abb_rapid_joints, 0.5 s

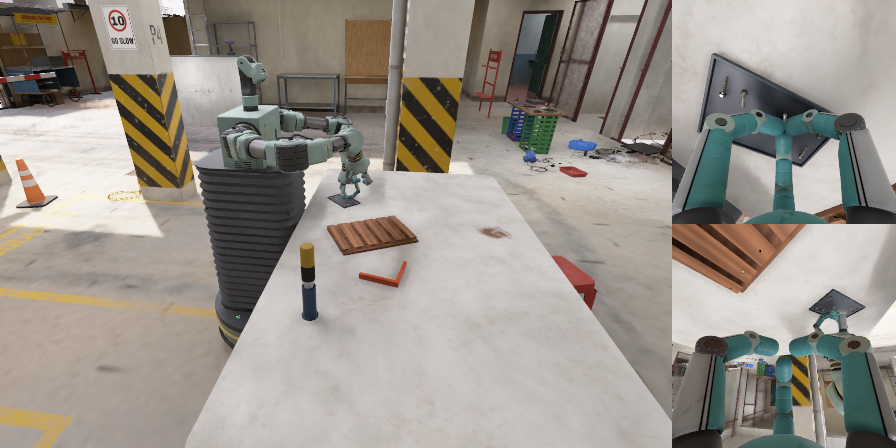R joints 99 46 -97 112 -96 62 95, 501 -93 197, 17 54 -82, -69 66 29, 13, tips 0 -15 133, 13 7 132, -12 7 132. L joints 79 35 -98 116 -135 98 63, 416 133 12, 0 0 -100, 99 17 0, 1, tips 0 9 131, 8 -4 131, -7 -4 131. Torso joints 300. Base. Camera 585 -1430 702, -13 88 -47, 99 14 0
T_ROB_R: MoveAbsJ [98.9,46.2,-96.8,112.0,-96.4,61.7,95.2], vmax, fine, tool0;
T_ROB_R: g_MoveTo 13.2;
T_ROB_R: Set_thumb [0.0,-14.9,132.5];
T_ROB_R: Set_index [12.6,7.5,132.3];
T_ROB_R: Set_middle [-12.4,7.1,132.1];
T_ROB_L: MoveAbsJ [78.9,34.8,-98.1,116.1,-134.6,97.9,63.0], vmax, fine, tool0;
T_ROB_L: g_MoveTo 1.3;
T_ROB_L: Set_thumb [0.0,9.3,131.4];
T_ROB_L: Set_index [7.6,-4.2,131.0];
T_ROB_L: Set_middle [-6.9,-4.1,131.2];
Set_torso [300.3];
Set_base [0.0,0.0,0.0];

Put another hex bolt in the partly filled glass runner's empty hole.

T_ROB_R: MoveAbsJ [98.9,46.2,-96.8,112.0,-96.4,61.7,95.1], vmax, fine, tool0;
T_ROB_R: g_MoveTo 13.4;
T_ROB_R: Set_thumb [0.0,-15.0,132.6];
T_ROB_R: Set_index [12.8,7.6,132.4];
T_ROB_R: Set_middle [-11.7,7.3,132.2];
T_ROB_L: MoveAbsJ [80.4,33.9,-96.3,107.8,-131.5,97.9,60.0], vmax, fine, tool0;
T_ROB_L: g_MoveTo 0.0;
T_ROB_L: Set_thumb [0.0,7.1,130.0];
T_ROB_L: Set_index [4.5,-2.2,128.2];
T_ROB_L: Set_middle [-5.0,-3.6,130.5];
Set_base [0.0,-0.1,0.0];
